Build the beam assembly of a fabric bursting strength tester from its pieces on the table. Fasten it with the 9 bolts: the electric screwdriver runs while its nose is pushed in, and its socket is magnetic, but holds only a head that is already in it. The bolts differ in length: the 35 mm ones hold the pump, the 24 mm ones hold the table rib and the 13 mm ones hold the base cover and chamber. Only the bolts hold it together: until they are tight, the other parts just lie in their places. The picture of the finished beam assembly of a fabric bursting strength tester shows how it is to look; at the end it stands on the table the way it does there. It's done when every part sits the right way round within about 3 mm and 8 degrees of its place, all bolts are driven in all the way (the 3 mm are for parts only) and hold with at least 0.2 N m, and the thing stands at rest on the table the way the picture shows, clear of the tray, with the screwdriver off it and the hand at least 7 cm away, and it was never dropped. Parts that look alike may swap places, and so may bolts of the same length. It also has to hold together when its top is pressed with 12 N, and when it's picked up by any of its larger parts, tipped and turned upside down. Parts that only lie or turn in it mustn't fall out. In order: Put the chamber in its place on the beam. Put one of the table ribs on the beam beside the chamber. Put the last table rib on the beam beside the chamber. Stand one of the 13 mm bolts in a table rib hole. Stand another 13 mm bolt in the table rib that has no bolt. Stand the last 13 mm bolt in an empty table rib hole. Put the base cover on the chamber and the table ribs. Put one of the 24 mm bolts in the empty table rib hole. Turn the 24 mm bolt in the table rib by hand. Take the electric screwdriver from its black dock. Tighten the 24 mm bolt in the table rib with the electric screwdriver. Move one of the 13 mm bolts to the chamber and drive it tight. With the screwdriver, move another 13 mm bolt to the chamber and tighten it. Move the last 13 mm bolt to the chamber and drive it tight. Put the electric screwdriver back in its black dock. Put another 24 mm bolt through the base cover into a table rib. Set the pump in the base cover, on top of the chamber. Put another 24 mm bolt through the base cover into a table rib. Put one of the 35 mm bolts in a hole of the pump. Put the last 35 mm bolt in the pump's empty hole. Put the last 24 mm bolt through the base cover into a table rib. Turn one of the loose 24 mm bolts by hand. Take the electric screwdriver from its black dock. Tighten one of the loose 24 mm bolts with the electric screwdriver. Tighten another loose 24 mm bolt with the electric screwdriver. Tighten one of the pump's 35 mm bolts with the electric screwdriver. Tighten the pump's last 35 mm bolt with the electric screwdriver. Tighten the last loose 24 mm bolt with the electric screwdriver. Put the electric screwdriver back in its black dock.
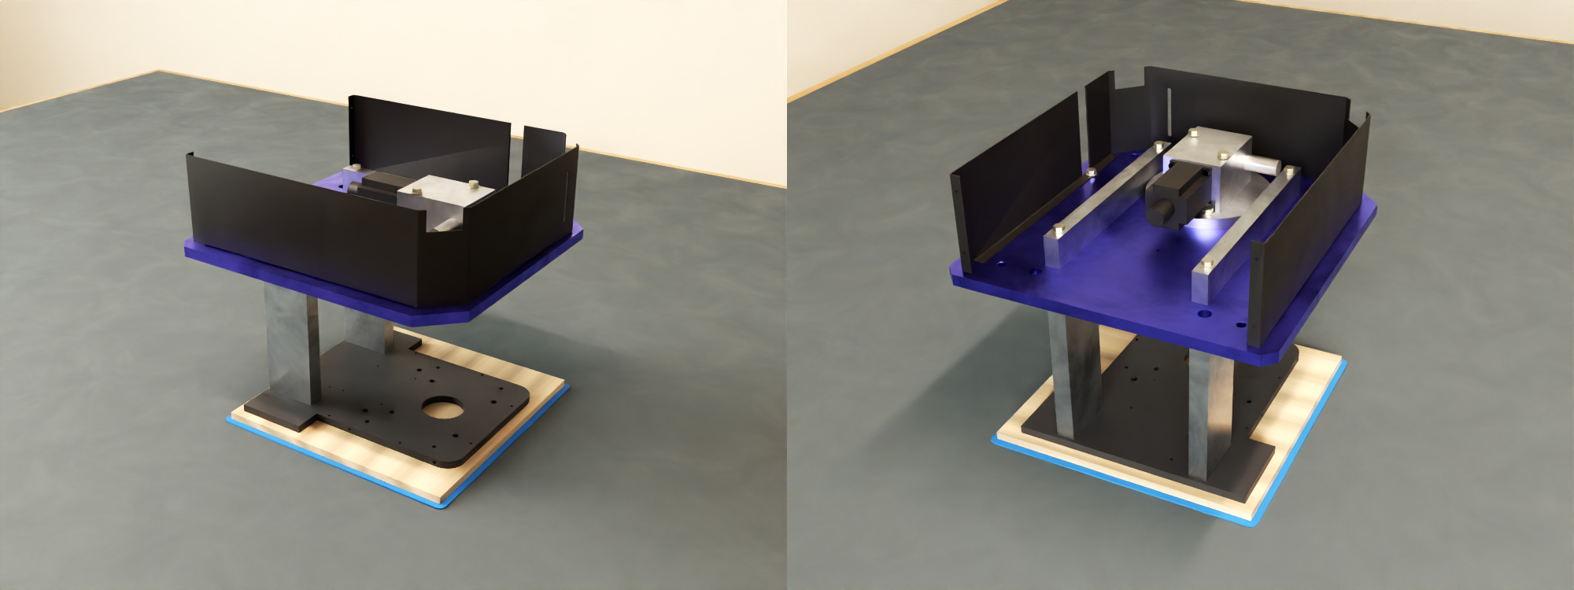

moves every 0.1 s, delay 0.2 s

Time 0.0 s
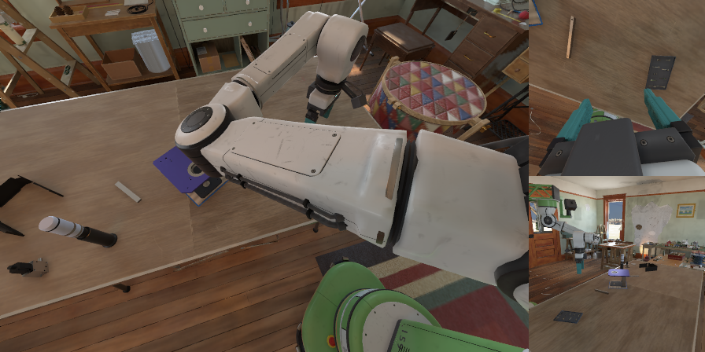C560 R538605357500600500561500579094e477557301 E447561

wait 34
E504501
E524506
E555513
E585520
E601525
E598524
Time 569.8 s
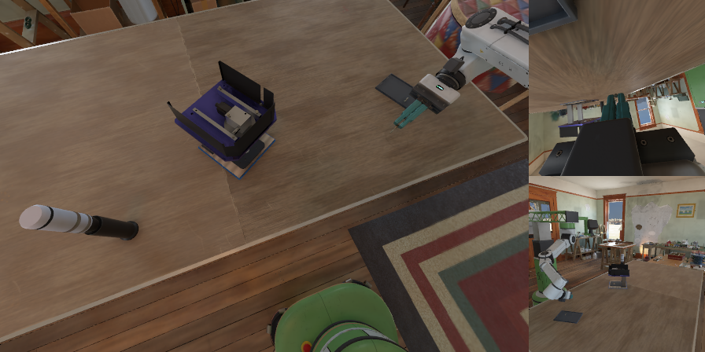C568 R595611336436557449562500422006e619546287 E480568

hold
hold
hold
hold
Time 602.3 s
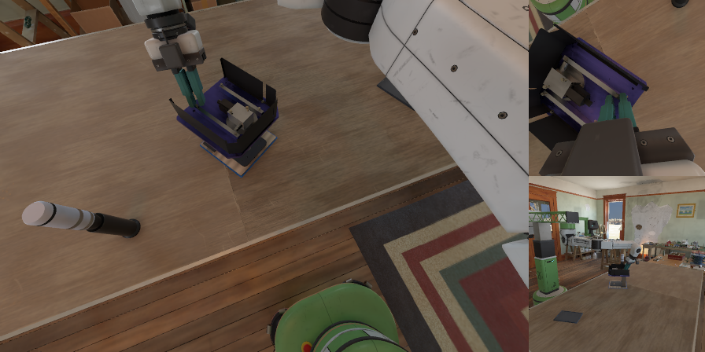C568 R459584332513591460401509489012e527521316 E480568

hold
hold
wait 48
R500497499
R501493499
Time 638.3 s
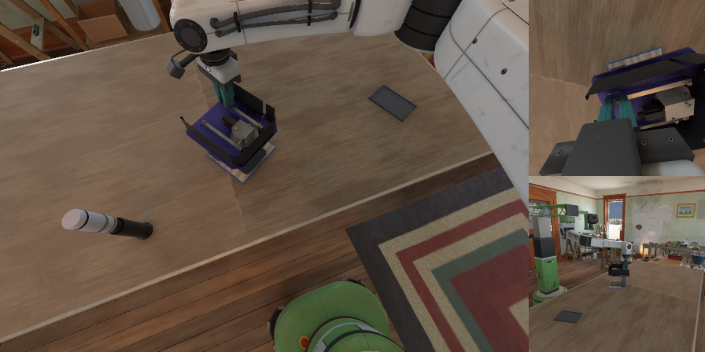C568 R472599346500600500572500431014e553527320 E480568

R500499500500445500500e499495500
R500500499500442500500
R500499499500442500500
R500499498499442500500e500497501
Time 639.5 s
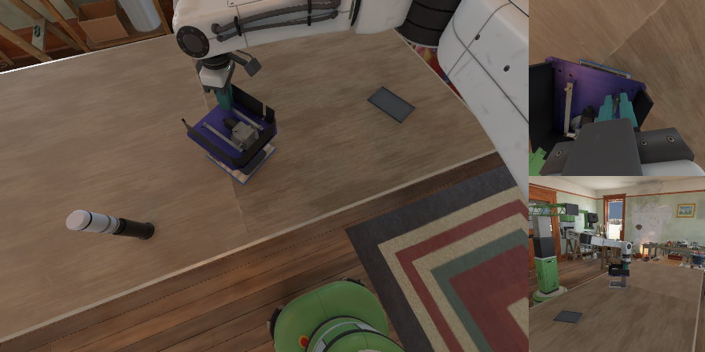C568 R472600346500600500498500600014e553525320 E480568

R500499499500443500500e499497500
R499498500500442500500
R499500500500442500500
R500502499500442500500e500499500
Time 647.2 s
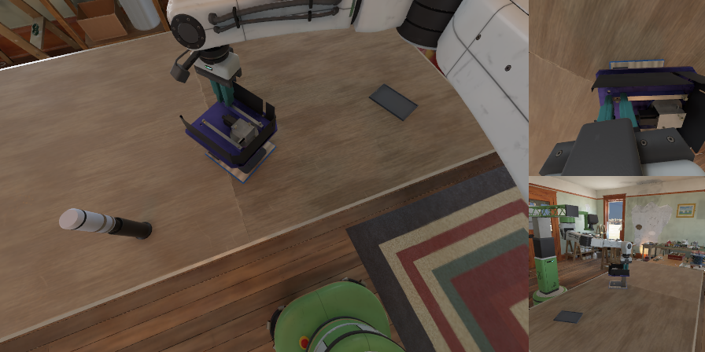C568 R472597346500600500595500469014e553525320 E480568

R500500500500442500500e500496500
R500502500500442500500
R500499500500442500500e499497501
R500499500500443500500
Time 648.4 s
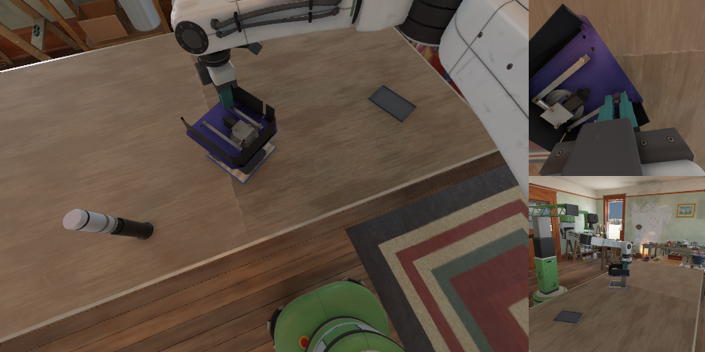C568 R472599345500600500437500578014e552524320 E480568

R501499500500442500500
R500500499500442500500
R501500499500448500495e500498500
R500499500500469500500
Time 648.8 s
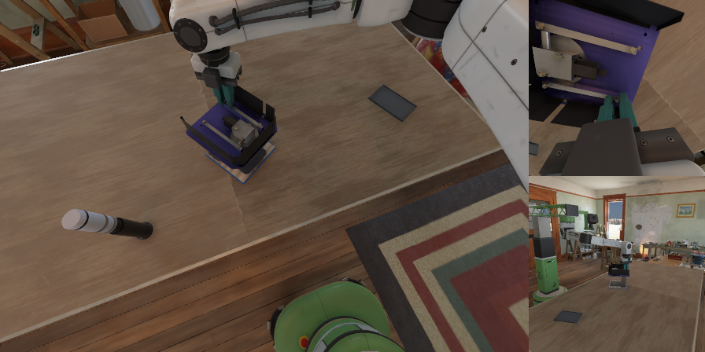C568 R472599346500600500400500493014e553523320 E480568

R500499500500489500500
hold
R500499500500500500497
hold
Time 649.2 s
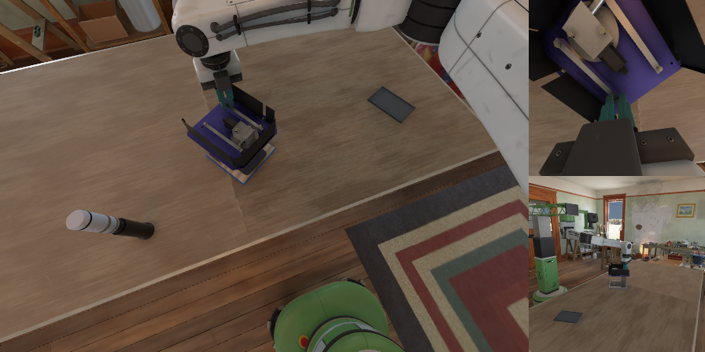C568 R472600346500600500406500465008e552524320 E480568

hold
hold
R500500500500506500500
R500500500500526500500
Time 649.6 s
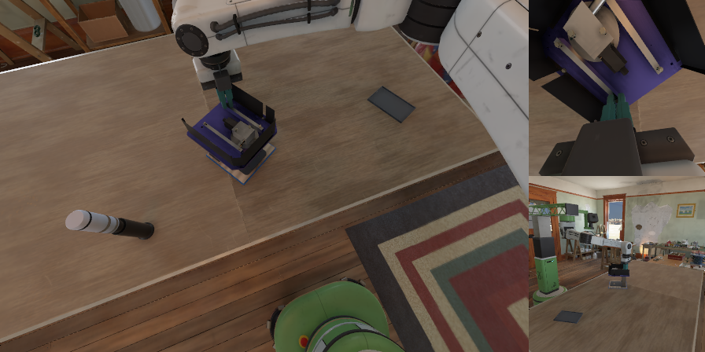C568 R472600346500600500406500465006e552524320 E480568

R500500499501546500500e501501500
R500500499501556500500
R500501499500558500500e501500501
R500501500500558500500
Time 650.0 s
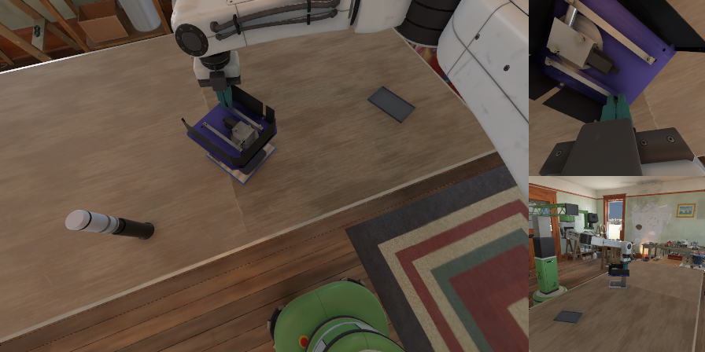C568 R472600345500600500401500511006e553525320 E480568

R500501500500557500500e501501500
R500501500500557500500
R501501500500558500500e501502500
R501501500500558500500
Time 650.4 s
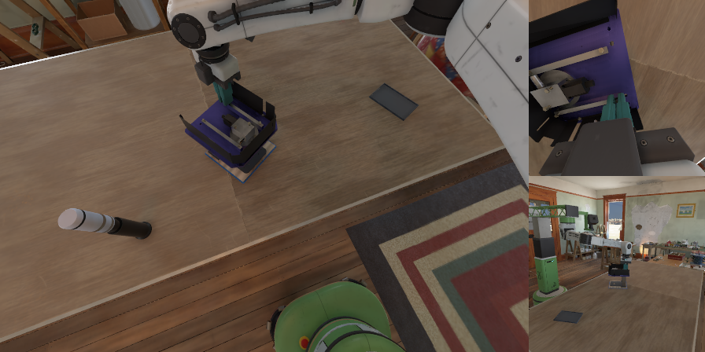C568 R472596345500600500443500582006e553521320 E480568

R501501500500558500500e500502500
R500501500500558500500
R500501499500558500500e499502500
R500501500500558500500
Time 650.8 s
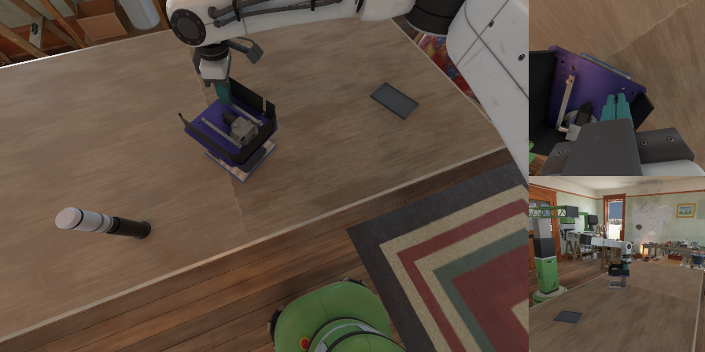C568 R472597346500600500525500597006e553523320 E480568

R500501500500557500500e500502500
R500501500500557500500
R500501500500558500500e500502500
R500501500500558500500
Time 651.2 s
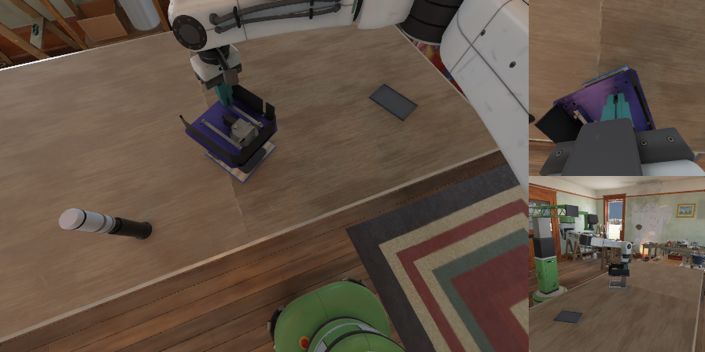C568 R472597346500600500589500545006e553524320 E480568

R500501499500558500500e500503500
R501501499500558500500
R501500499500552500500
R501499500500531500500e501500500
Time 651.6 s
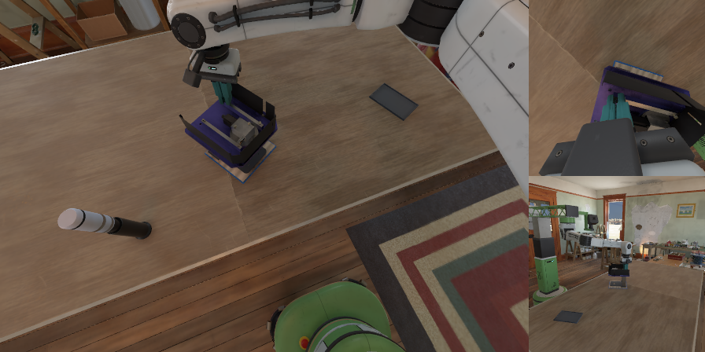C568 R472596346500600500588500452006e553525320 E480568

R500498500500511500500
hold
hold
hold
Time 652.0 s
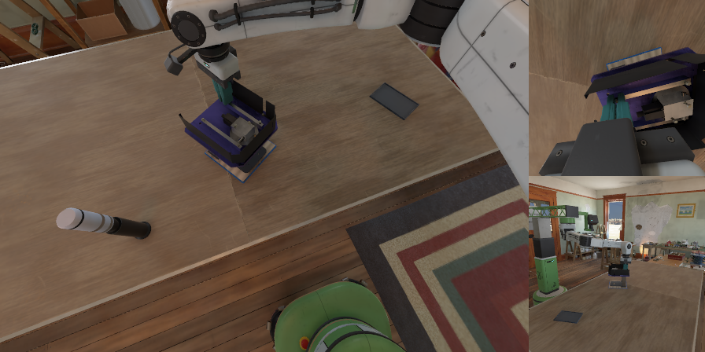C568 R472596346500600500571500429006e553525320 E480568

hold
hold
hold
hold
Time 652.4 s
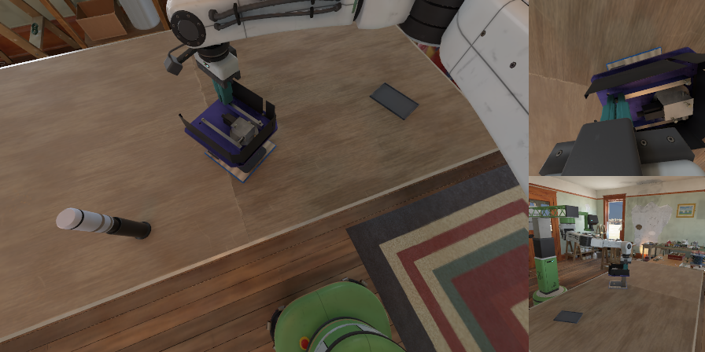C568 R472596346500600500571500429006e553525320 E480568

hold
R501499500
R501499500500500500508
hold
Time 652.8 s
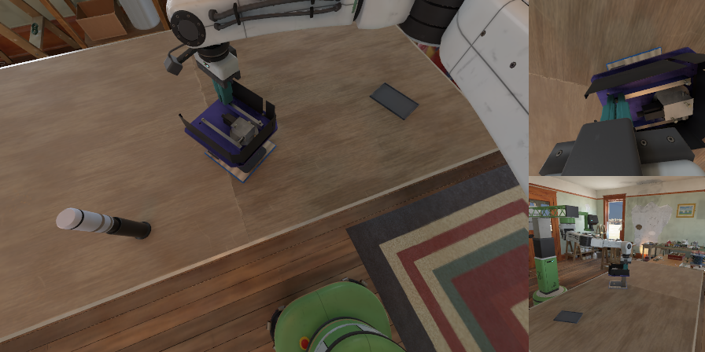C568 R472596346500600500571500429006e553525320 E480568

hold
hold
hold
R500500500
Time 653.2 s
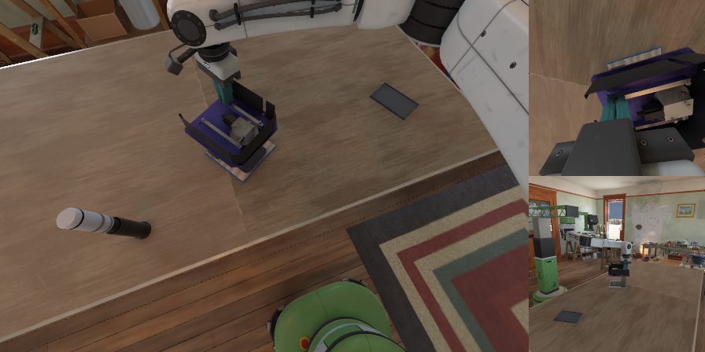C568 R472596346500600500571500429014e554525320 E480568

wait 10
R500500500500500500540
R500496499500500500540
R499491498500500500540
R494485491500500500540
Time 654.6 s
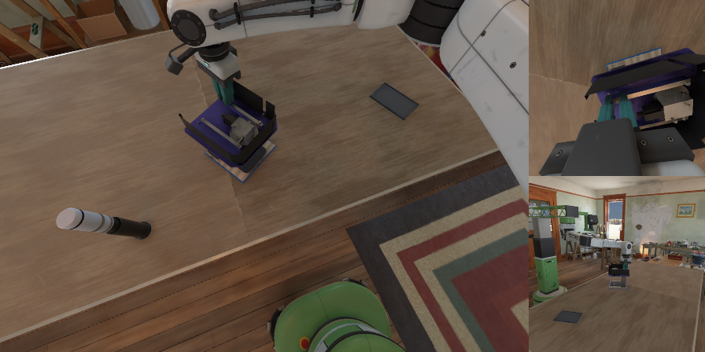C568 R472595346500600500571500429015e553524320 E480568

R486483482500498500540
R479482472500495500536
R474483463500493500500e482489500
R471484458500491500500
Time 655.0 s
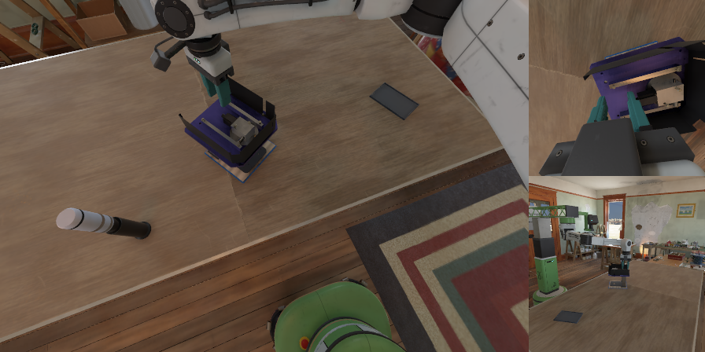C568 R466588337500600500574500433051e551521320 E480568

R469485457500490500500
R470487457500490500500e472492497
R471490457500490500500
R471491458500490500500
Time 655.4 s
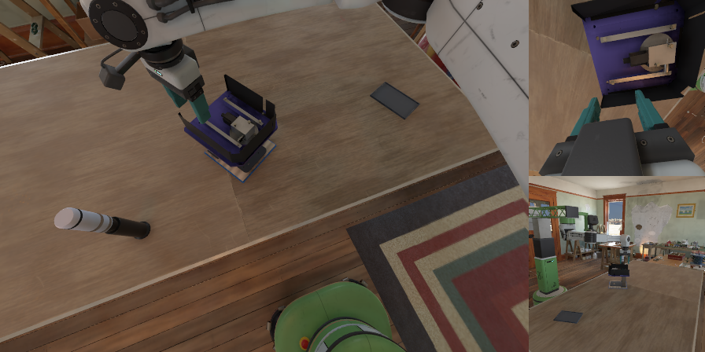C568 R454583321500600500582500443064e540518319 E480568

R470491458499490500500e467496492
R469488458500490500500
R470488458500490500500
R470488459500490500500e465493487
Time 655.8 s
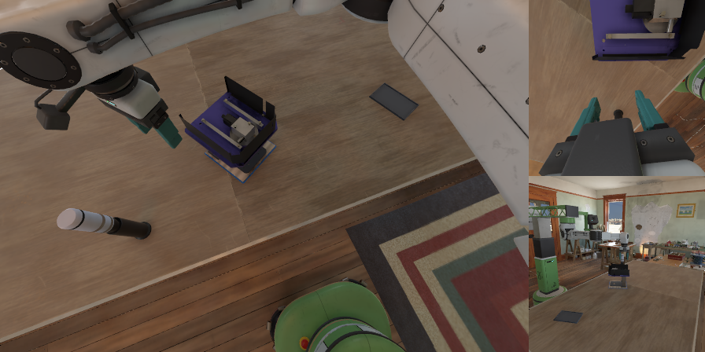C568 R440577300500600500590500457064e526514316 E480568

R470491460500490500500
R469492459500489500500
R468494457499490500500e462498480
R468496457499491501500
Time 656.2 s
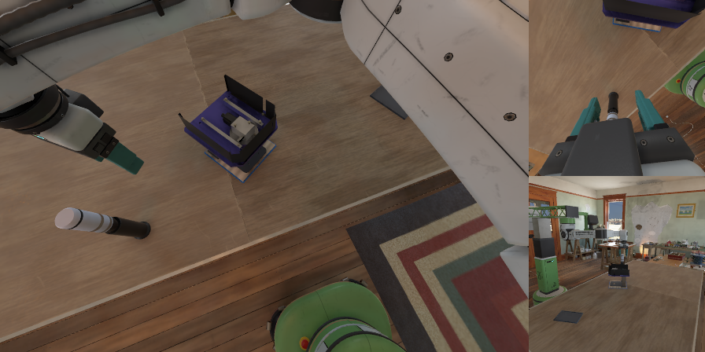C568 R426574283501600500596499472064e510513309 E480568

R469497459500491501500
R474502466500493500500
R481506473e478502482
R490509485
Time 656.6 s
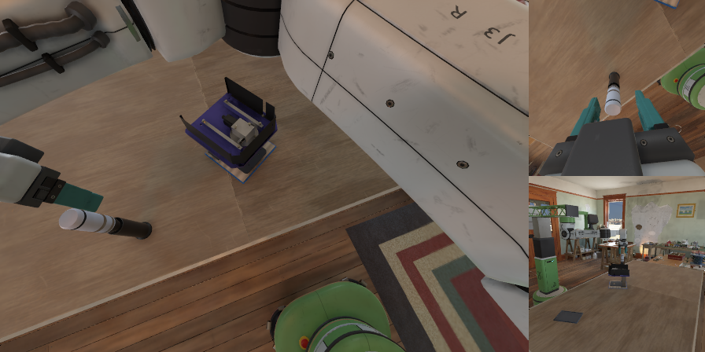C568 R415575268501600500598499482064e495515300 E480568

R496508494
R500506500500500501500
R501506500
R501503501
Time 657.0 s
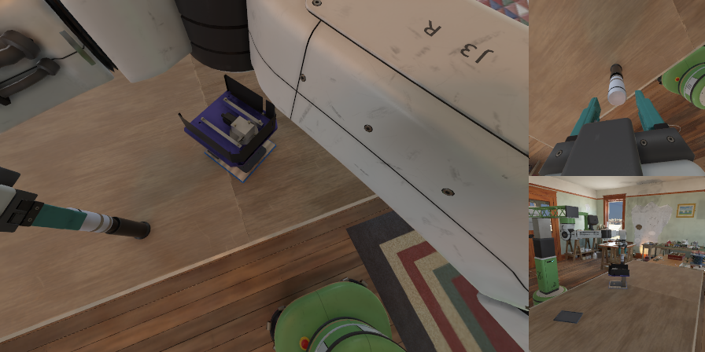C568 R413577264500600500599500483064e492515297 E480568

hold
hold
hold
hold
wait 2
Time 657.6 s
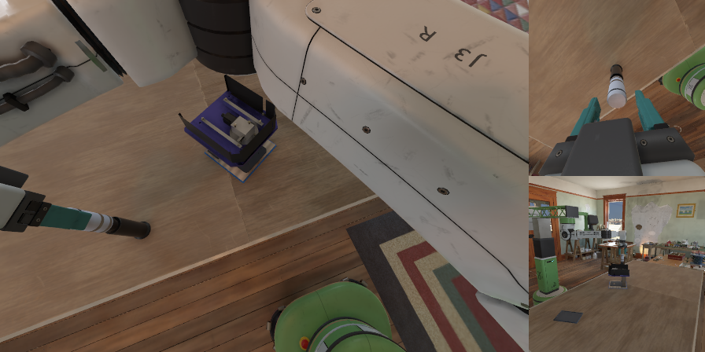C568 R413577264500600500599500483064e492515297 E480568

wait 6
R500501500
R500506500
R500512499
R499519499
R499524500
R499526501e499512498
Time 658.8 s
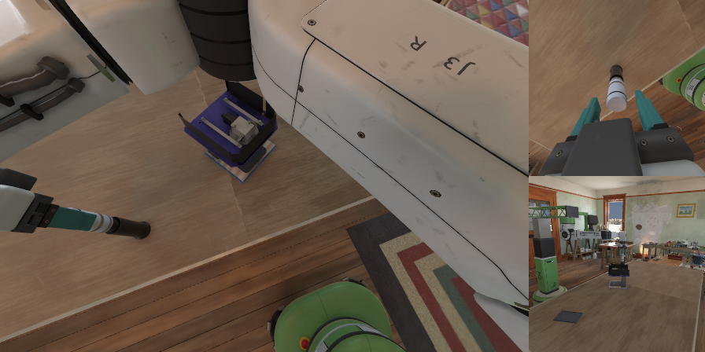C568 R412584264500600500599500483064e492518297 E480568

R500525501
R500523500
R501521500
R500512500
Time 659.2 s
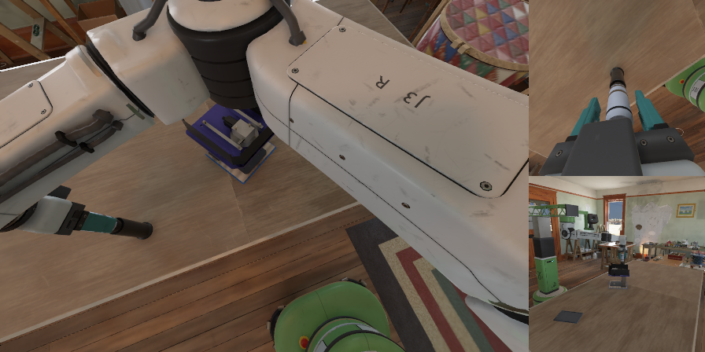C568 R412596264500600500599500483064e492527296 E480568

R500507499
hold
hold
R501499500500500500460
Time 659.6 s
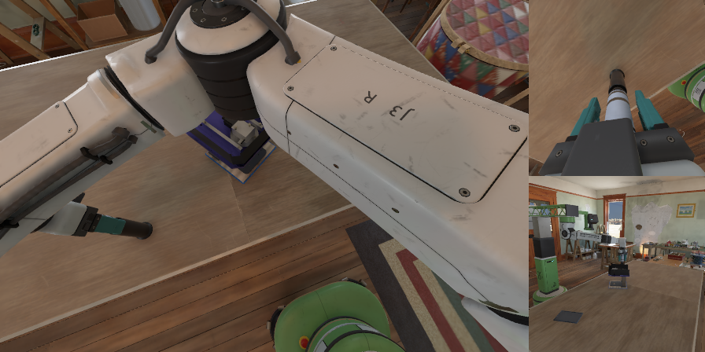C568 R412600264500600500599500483064e492529296 E480568

R501499500500500500460
R500500500500500500460
R500500500500500500460
R500500500500500500460
R500499500500500500460
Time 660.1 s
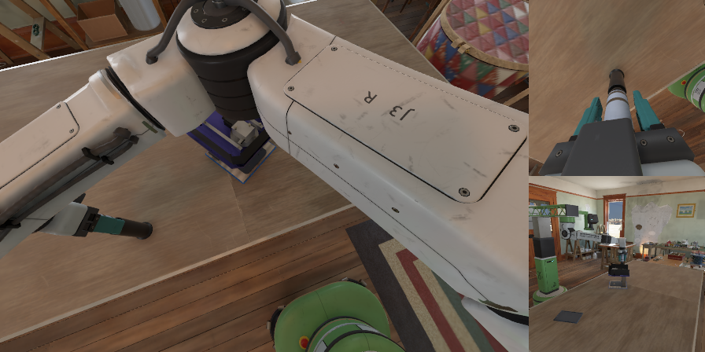C568 R412600264500600500599500483048e492529296 E480568

R499499500500500500464
hold
hold
hold
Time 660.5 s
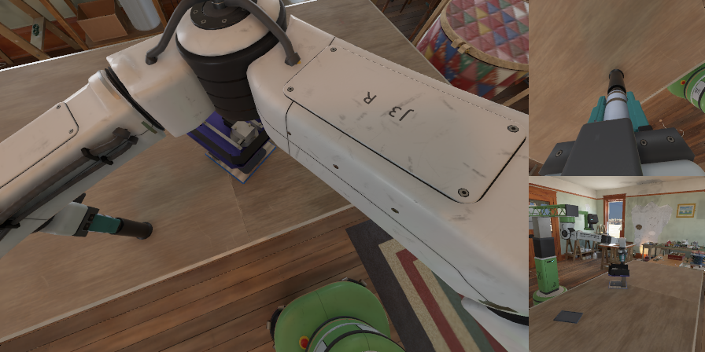C568 R413600264501600500599499483036e492529296 E480568

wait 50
R499498500
R499494501
R499486501
R500473500
R501461498
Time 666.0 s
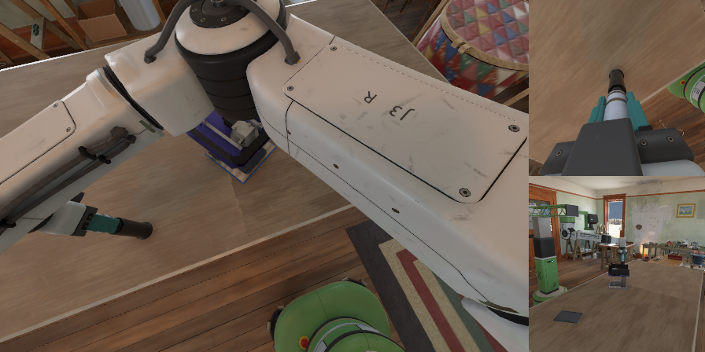C568 R412597265500600500599500483036e492528296 E480568

R502451499e501472503
R504448501
R507449508
R511453515e513473509
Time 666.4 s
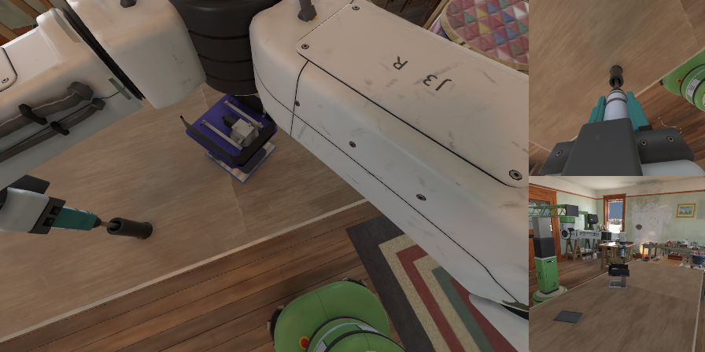C568 R413579264500600500599500483036e493518298 E480568

R519462525
R525472535
R530481541e535489522
R532486543
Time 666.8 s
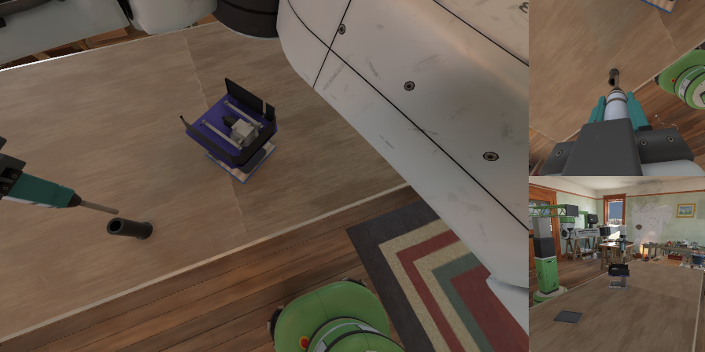C568 R422562277500600500599500483036e502509304 E480568

R530488544
R528490544
R529490543e534495513
R530490542
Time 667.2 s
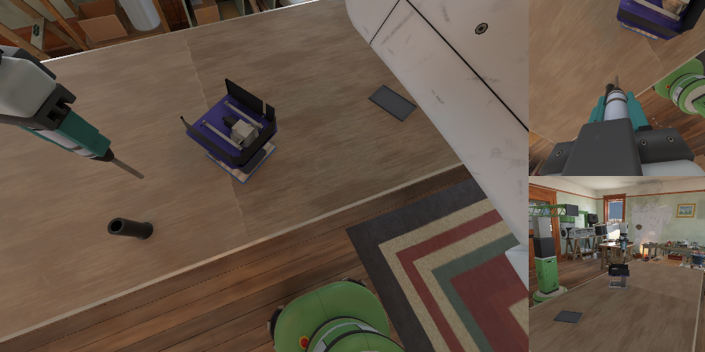C568 R435558296500600500599500483036e517508312 E480568

R531490543
R531490544e534496509
R531492544
R531493544500500500500
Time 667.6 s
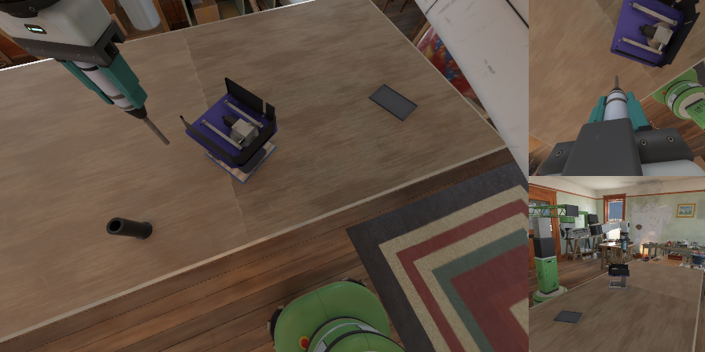C568 R447554312500600500599500483036e532506317 E480568

R532495544e529500504
R532496544
R532501543500500500500
R531508541e523506502
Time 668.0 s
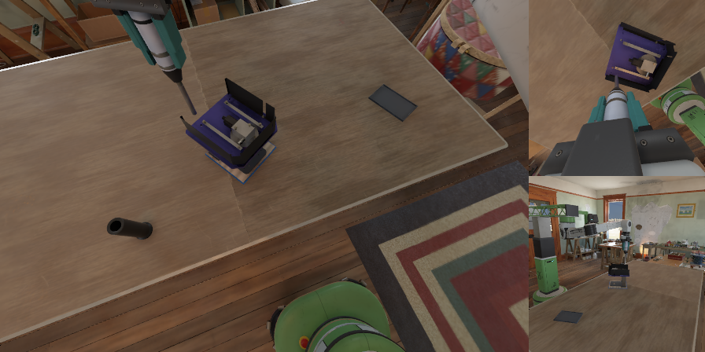C568 R460552331500600500599500483036e545506319 E480568

R525516533
R517519522
R508516511
R503510503
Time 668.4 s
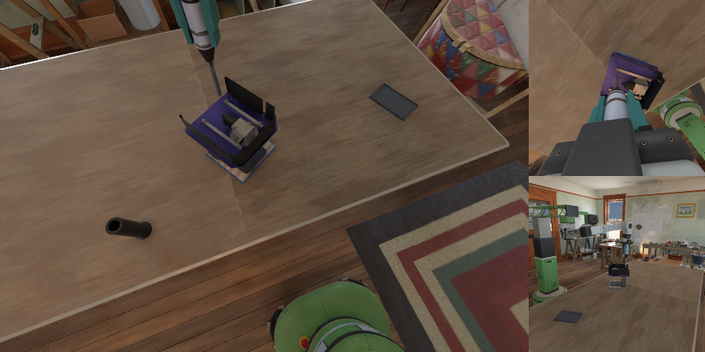C568 R471559346500600499599500483036e553510320 E480568

R500506499
R500503499
hold
hold
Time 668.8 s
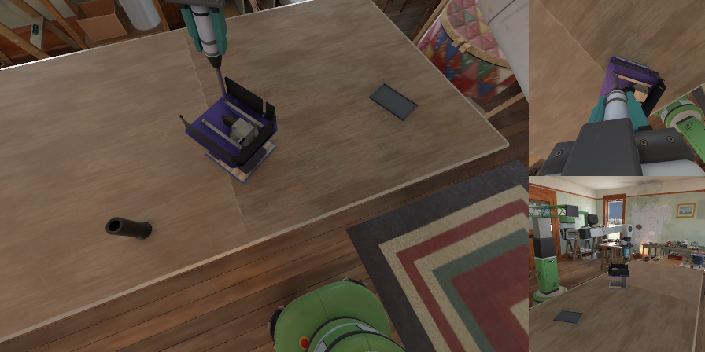C568 R472562346500600499599500483036e553512320 E480568

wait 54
R500499500
R500500500
R501502499
R501502499
R500501500
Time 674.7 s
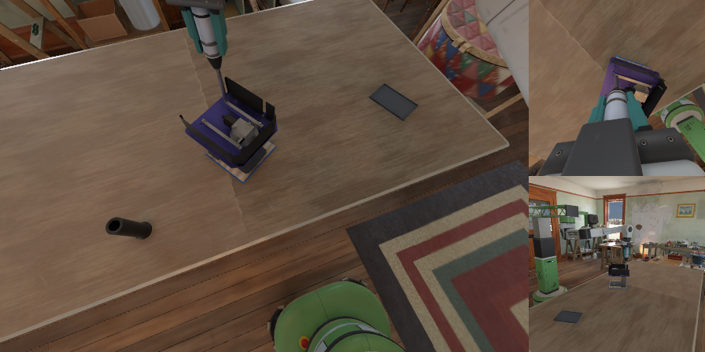C568 R472562346500600499599500483036e553512320 E480568

R500500501
R500500501
R499500500
R499500499
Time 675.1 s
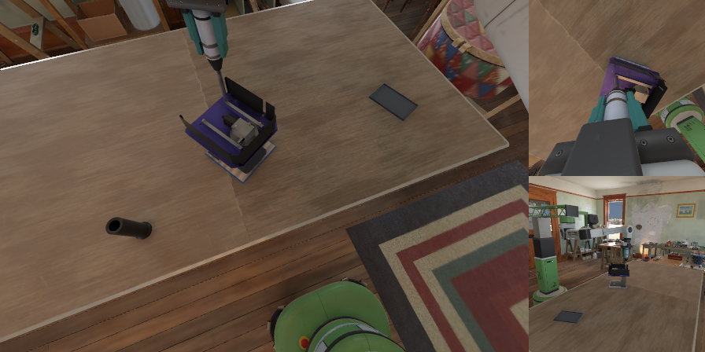C568 R472563346500600499599500483036e553513320 E480568

R499500498
hold
R500500498
R501500498
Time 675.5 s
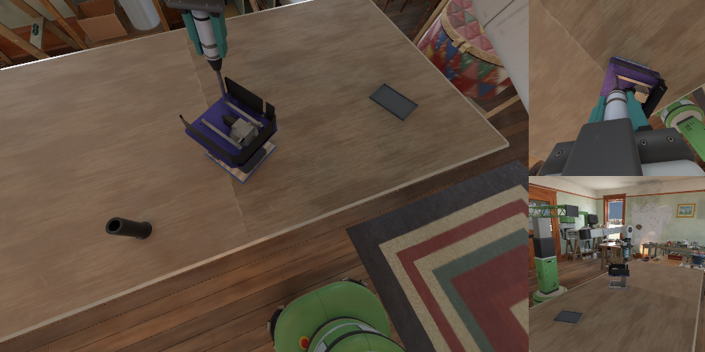C568 R471563346500600500599500483036e553513320 E480568

R502500498
R503499499
R503499500
R502499502
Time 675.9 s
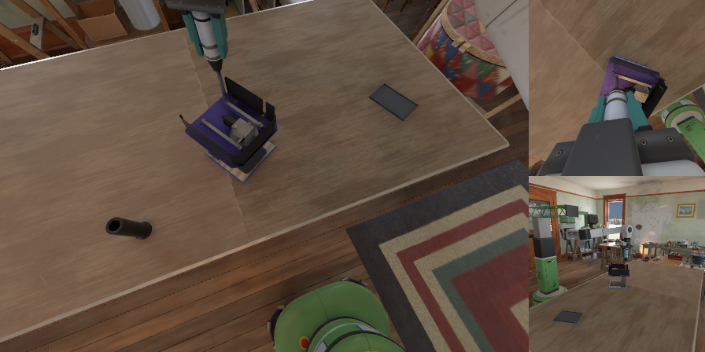C568 R472563345500600500599500483036e554513320 E480568

R501499502e500496500
R500499502
R500498502
R499498501
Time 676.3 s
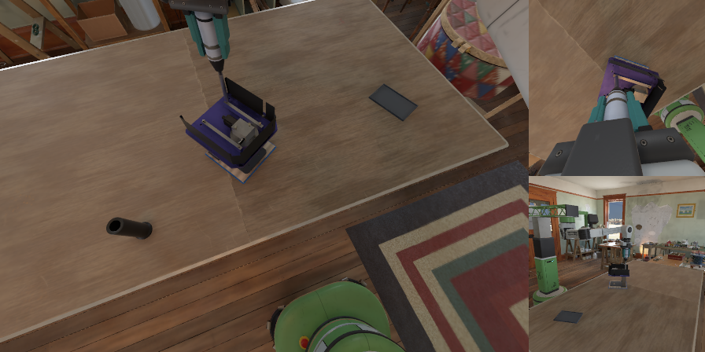C568 R472564346500600499599500483036e554513320 E480568

R498498500
R498498499
R498499498
R499499497
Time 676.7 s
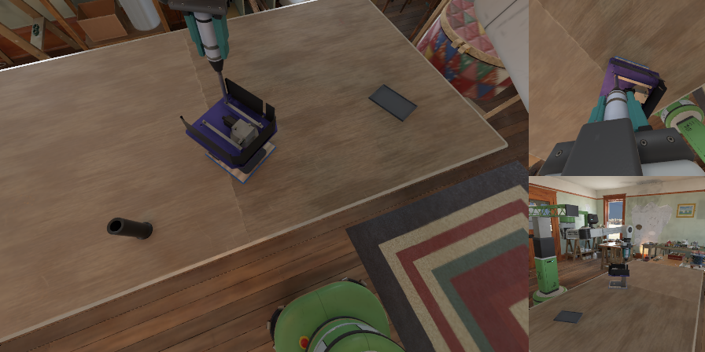C568 R472564346500600499599500483036e554513320 E480568

R500499497
R501499497
R502499499
R502500502
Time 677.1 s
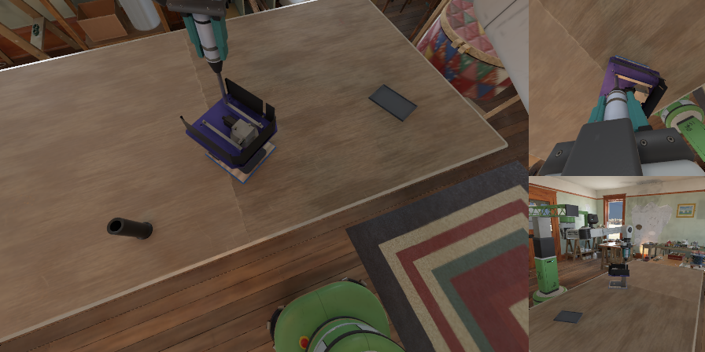C568 R472564345500600500599500483036e554513320 E480568

hold
R500501500
R500502499
R500503500
